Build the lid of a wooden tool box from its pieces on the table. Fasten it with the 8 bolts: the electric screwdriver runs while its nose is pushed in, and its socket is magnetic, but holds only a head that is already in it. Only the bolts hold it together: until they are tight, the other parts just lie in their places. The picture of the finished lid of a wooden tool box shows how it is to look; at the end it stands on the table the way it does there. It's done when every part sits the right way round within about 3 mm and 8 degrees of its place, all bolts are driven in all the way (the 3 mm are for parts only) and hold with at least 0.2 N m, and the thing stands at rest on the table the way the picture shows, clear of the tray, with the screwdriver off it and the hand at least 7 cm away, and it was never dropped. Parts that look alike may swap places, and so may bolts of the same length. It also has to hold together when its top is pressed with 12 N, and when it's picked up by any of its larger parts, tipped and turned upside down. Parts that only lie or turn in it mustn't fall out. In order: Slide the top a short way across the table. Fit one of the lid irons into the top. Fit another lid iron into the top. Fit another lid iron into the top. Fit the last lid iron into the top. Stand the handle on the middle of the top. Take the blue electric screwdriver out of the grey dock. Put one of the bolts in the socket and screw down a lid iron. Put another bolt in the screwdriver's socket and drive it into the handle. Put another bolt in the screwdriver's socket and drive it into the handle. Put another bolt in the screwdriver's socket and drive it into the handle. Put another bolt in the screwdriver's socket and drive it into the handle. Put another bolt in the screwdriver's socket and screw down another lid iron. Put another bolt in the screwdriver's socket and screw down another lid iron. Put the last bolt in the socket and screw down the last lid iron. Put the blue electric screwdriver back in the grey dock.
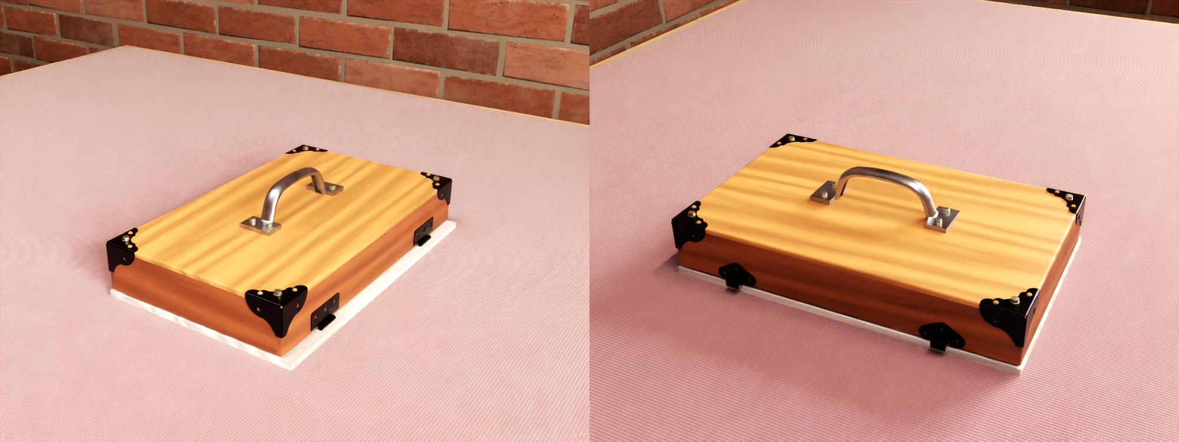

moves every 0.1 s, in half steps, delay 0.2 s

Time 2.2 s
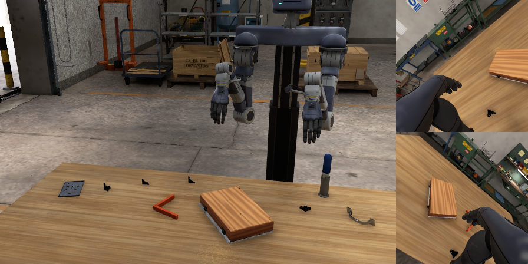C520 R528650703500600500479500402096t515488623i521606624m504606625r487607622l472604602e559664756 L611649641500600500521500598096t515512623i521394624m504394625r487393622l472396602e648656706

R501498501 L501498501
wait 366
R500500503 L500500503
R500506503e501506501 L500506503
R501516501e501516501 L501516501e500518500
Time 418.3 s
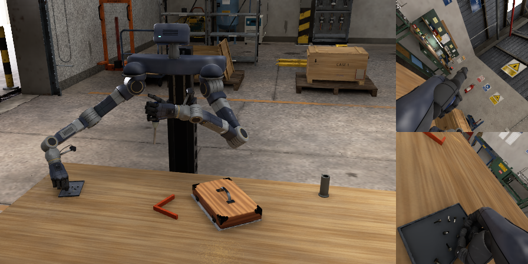C520 R338730676502600496554495416000t518538606i520551608m507543568r491540561l479540555e353669767 L439623679408482536534513593000t564404579i522457579m505460577r489461576l471452577e547683722

R501482501m500500497l500500498
Rr499501498
Rm500501498l500501499
hold
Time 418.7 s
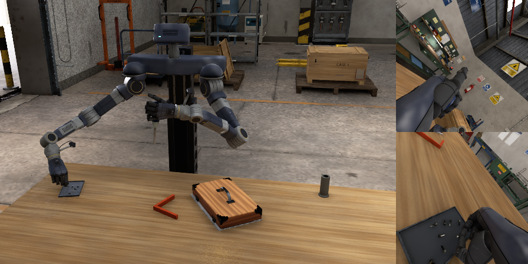C520 R338726676502600496553495416000t518538606i519551608m507544564r490541557l479541552e352668768 L439623680408482536534513593000t564404579i522457579m505460577r489461576l471452577e547683722

Rm500501499r500501499l500501499
hold
Rr500501499
Rr500501499
Rr500502499
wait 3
Ri501496497
hold
hold
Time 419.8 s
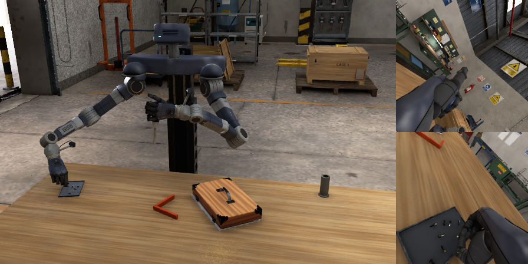C520 R338726676502600496553495416000t518538606i519551608m507545563r490543556l478542551e352668768 L439623680408482536534513593000t564404579i522457579m505460577r489461576l471452577e547683722

hold
hold
hold
hold
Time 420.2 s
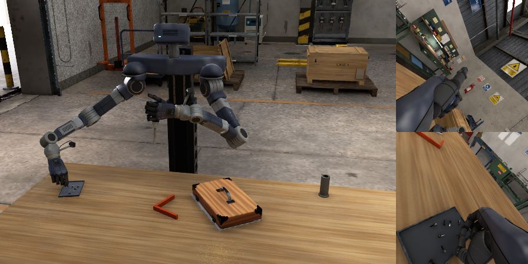C520 R338726676502600496553495416000t518538606i520551608m507545563r490543556l478542551e352668767 L439623680408482536534513593000t564404579i522457579m505460577r489461576l471452577e547683722

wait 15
R504490501
R509478502501500499500
R519472503504500493500
R539478505508500485500 L503498500
R558484504513498479500e498494487
R573486506518498473500
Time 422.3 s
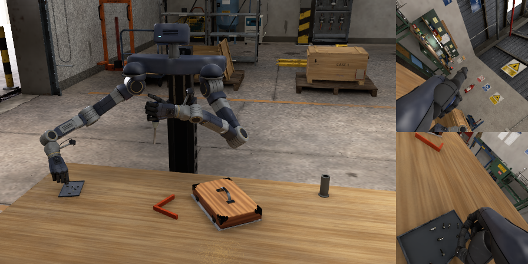C520 R341722676506600498553495416000t518538606i520551608m507545563r490543556l478542551e351668768 L439623680408482536534513593000t564404579i522457579m505460577r489461576l471452577e547683722

R581484505520498472500
R584486505518498471500
R583486507519498469500
R583486507521500470500t500503499e512504478
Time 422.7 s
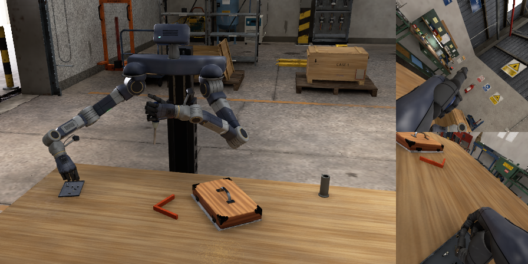C520 R357719677525596511553496416000t518538606i520551608m507545563r490543556l478542551e352668764 L439624679408482536534513593000t564404579i522457579m505460577r489461576l471452577e547683721

R584488505521500470500
R585488506521498470500
R584488508518498471500
R583488507518500471500e517516483
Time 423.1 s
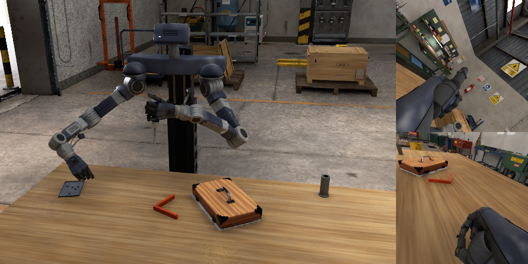C520 R376716679546585526553497415000t518538606i520551608m507545563r490543556l478542551e356670760 L439623679408483536534513593000t564404579i522457579m505460577r489461576l471452577e547683722

R583488507521498470500 L503498503
R583490507521498470500
R584490508520500472500
R584488508520500472500e526522489 L501498501
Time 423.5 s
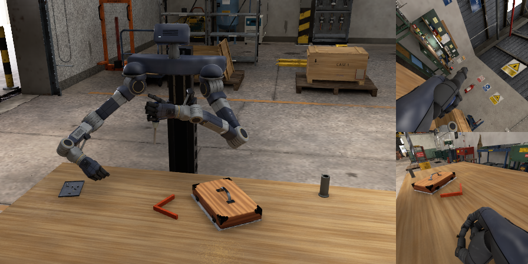C520 R397713681564566540554498416000t518538606i520551608m507545563r490543556l478542551e360674757 L439624679408482536534513593000t564404579i522457579m505460577r489461576l471452577e547683722

R585488506519500469500
R585490506519498469500
R584490508520498472500e532522488
R585490506520500472500
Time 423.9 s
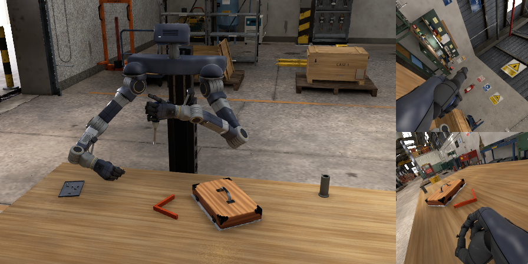C520 R414710682575546547554499416000t518538606i520551608m507545563r490543556l478542551e367680755 L439624679408482536534513593000t564404579i522457579m505460577r489461576l471452577e547683722

R587490508521500470500
R586492509521500470500 L503498503
R581492508520500472500e535520491
R577492507518500473500
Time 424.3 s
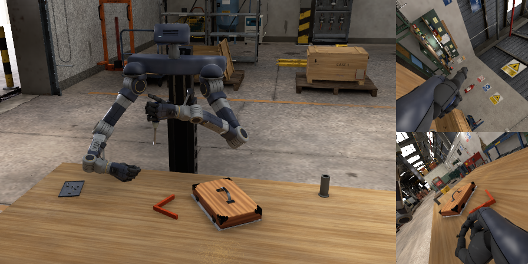C520 R433707684582521554555501416000t518538606i520551608m507545563r490543556l478542551e375686754 L439624679408482536534513593000t564404579i522457579m505460577r489461576l471452577e547683722

R571492507517498478500
R563492508516500479500
R554494508513500482500
R546496506510500485500 L500498503
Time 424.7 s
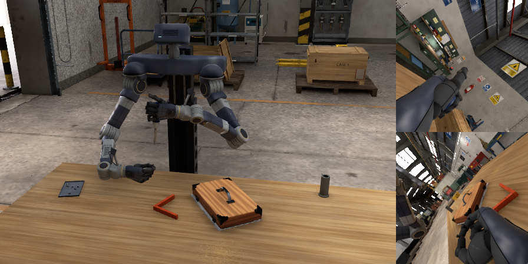C520 R449704685583498556556502417000t518538606i520551608m507545563r490543556l478542551e383690752 L440624679408482536534513593000t564404579i522457579m505460577r489461576l471452577e547683722

R536494505508500488500
R527496506508500491500 L501498501
R519498503505500494500
R509498502
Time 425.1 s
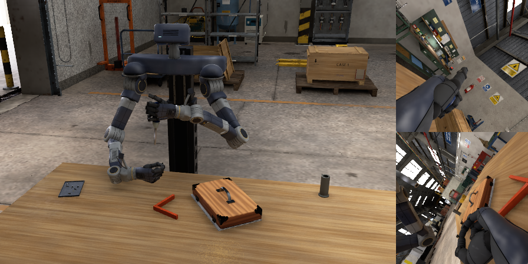C520 R458703686582484555556503417000t518538606i520551608m507545563r490543556l478542551e387692752 L440624679408482536534513593000t564404579i522457579m505460577r489461576l471452577e547683722

hold
hold
hold
hold
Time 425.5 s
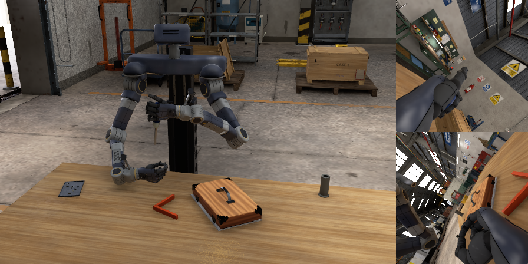C520 R460703686582482555556503417000t518538606i520551608m507545563r490543556l478542551e388692752 L440624679408482536534513593000t564404579i522457579m505460577r489461576l471452577e547683722

hold
hold
hold
hold
hold
hold
hold
hold
Rt501503499
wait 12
L500500506
L502512513498496496500
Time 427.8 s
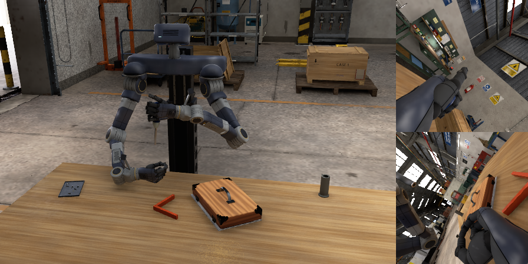C520 R460703686582482555556503417000t518539606i520551608m507545563r490543556l478542551e388692752 L440624679408482536534513593000t564404579i522457579m505460577r489461576l471452577e547683722

L504528520498492493500e516508525
L509540526498490490500
L509548532498490487500
L508554536499490486500e510526552
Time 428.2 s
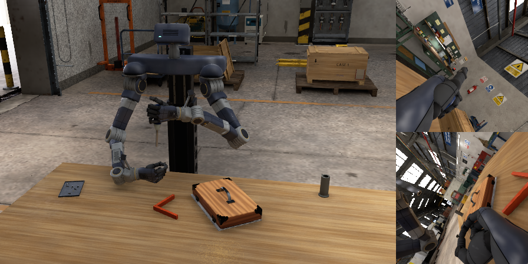C520 R460703686582482555556503417000t518539606i520551608m507545563r490543556l478542551e388692752 L441630682406486531529512595000t564404579i522457579m505460577r489461576l471452577e550685728

L508554534499490486500m500499493
L506550527499492489500
L502546518500494492500e497518548
L501540511
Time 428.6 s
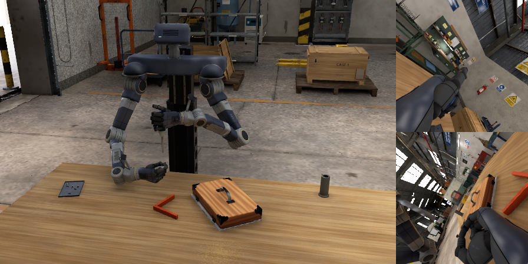C520 R460703686582482555556503417000t518539606i520551608m507545563r490543556l478542551e388692752 L442642688403494524523510597000t564404579i522457578m505460577r489461576l471452577e549692741

L502534504
L501526501
L500518503
hold
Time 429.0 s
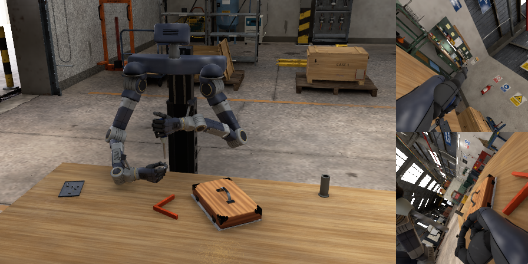C520 R460703686582482555556503417000t518539606i520551608m507545563r490543556l478542551e388692752 L443650689403496522522510597000t564404579i522457578m505460577r489461576l471452577e549694748

L500502503
hold
hold
hold
hold
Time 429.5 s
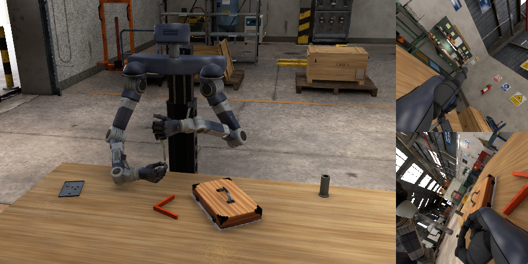C520 R460703686582482555556503417000t518539606i520551608m507545563r490543556l478542551e388692752 L442651689403496523522509597000t564404579i522457578m505460577r489461576l471452577e549694749

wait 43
L500504503
L499510504
L499510504
R500498503
Li500500494
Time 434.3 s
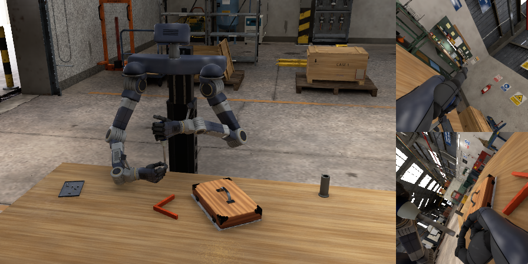C520 R460703686582482555556503417000t518539606i520551608m507545563r490543556l478542551e388692752 L442653689403496522522510597000t564404579i522457578m505460577r489461576l471452577e549695750

hold
hold
Lr500500494
hold
Ll500501498
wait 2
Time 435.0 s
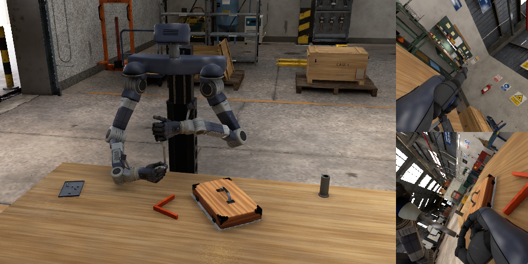C520 R460703686582482555556503417000t518539606i520551608m507545563r490543556l478542551e388692752 L442653689403496523522510597000t564404579i522458578m505461577r489462576l471452577e549695750

hold
L500500503
L500502503
L501504501
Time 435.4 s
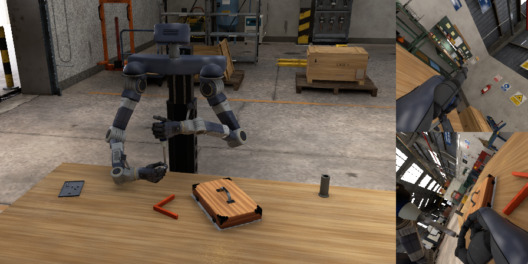C520 R460703686582482555556503417000t518539606i520551608m507545563r490543556l478542551e388692752 L442653689403496523522510597000t564404579i522458578m505461577r489462576l471452577e549695750

hold
L500500503
Ri500495497 L500500503
hold
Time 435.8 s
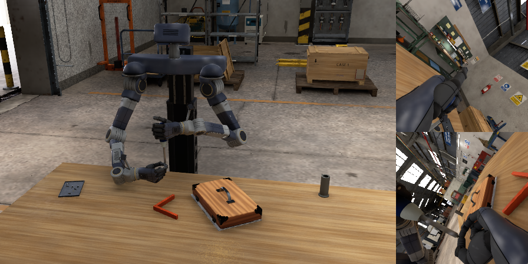C520 R460703686582482555556503417000t518539606i520551608m507545563r490543556l478542551e388692752 L442654689403496523522510597000t564404579i522458578m505461577r489462576l471452577e549695750

hold
Ri501496497 L501500501
hold
L502498504
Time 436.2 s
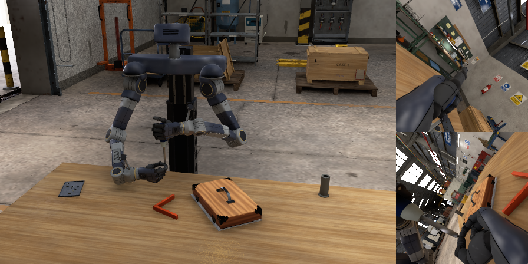C520 R460703686582482555556503417000t518538606i519551608m507545563r490543556l478542551e388692752 L442654689403496523522509597000t564404579i522458578m505461577r489462576l471452577e549695750

hold
L500498506
hold
L500500503
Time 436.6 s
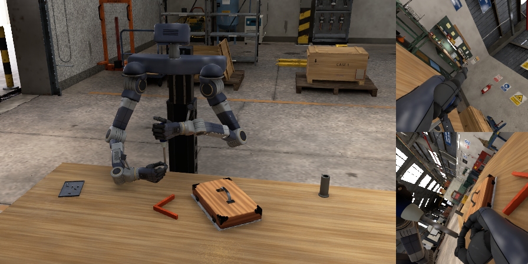C520 R460703686582482555556503417000t519538606i519551608m507545563r490543556l478542551e388692752 L442654689403496522522510597000t564404579i522458578m505461577r489462576l471452577e549695751

L499500501
hold
Rt500503498
L501498501i500500494
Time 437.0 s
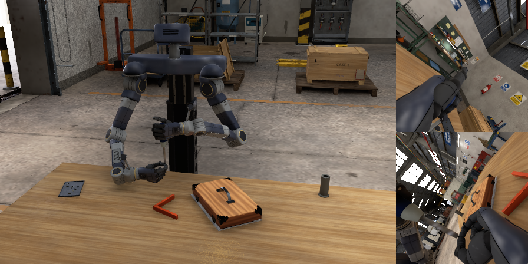C520 R460703686582482555556503417000t519538606i519551608m507545563r490543556l478542551e388692752 L442654689403496523522510597000t564404579i522458578m505461577r489462576l471452577e549695751

L503498500
L503500503
hold
Lm500499493
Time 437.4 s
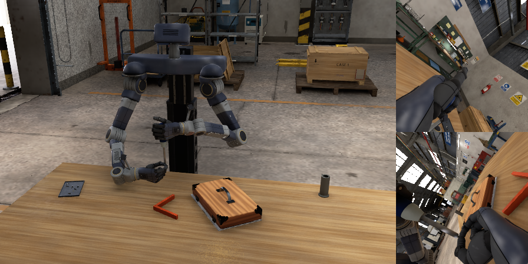C520 R460703686582482555556503417000t518538606i519551608m507545563r490543556l478542551e388692752 L442654689403496523522509597000t564404579i522458578m505461577r489462576l471452577e549695751

R500498503
hold
Rt500503499
hold
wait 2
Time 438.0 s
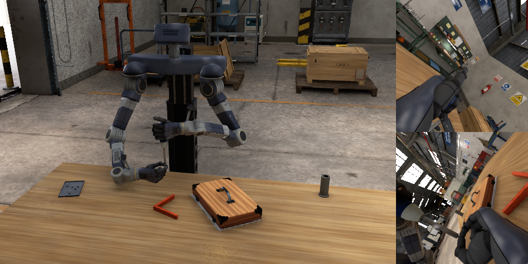C520 R460703686582482555556503417000t518538606i519551608m507545563r490543556l478542551e388692752 L442654689403496523522509597000t564404579i522458578m505461577r489462575l471452577e549695751

Rt500503499 L500498503
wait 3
L500500503
hold
L500500503
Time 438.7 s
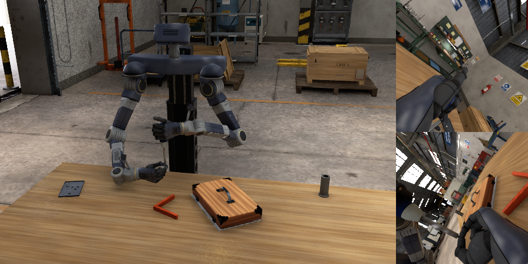C520 R460703686582482555556503417000t518538606i519551608m507545563r490543556l478542551e388692752 L442654689403496523522510597000t564404579i522458578m505461577r489462575l471452577e549695751

Rt500503499
L500496503
L500490503
L500482503
L500476503
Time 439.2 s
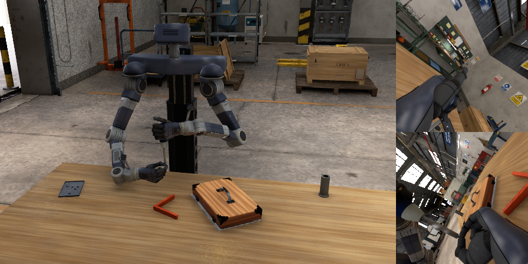C520 R460703686582482555556503417000t518538606i519551608m507545563r490543556l478542551e388692752 L442654689403496523522509597000t564404579i522458578m505461577r489462575l471452577e549695750

Rt500504499i501495497 L500478503
Rt500504498i500497498 L500488503e505496486
hold
hold
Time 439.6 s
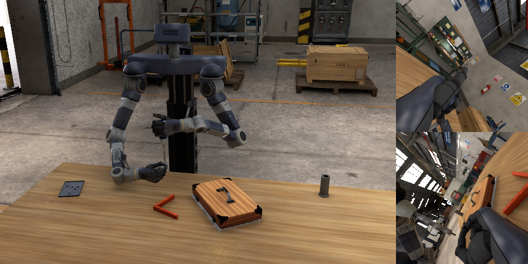C520 R460703686582482555556503417000t518539606i520549607m507545563r490543556l478542551e388692752 L442650689403496523522510597000t564404579i522458578m505461577r489462575l471452577e549694747

Ri501497498
hold
hold
hold
hold
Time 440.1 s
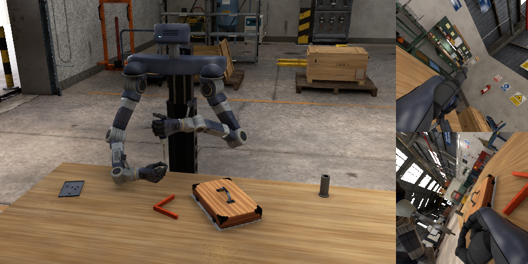C520 R460703686582482555556503417000t518540606i520550607m507545563r490543556l478542551e388692752 L442650689403496523522510597000t564404579i522458578m505461576r489462575l471452577e549694747

hold
hold
hold
hold
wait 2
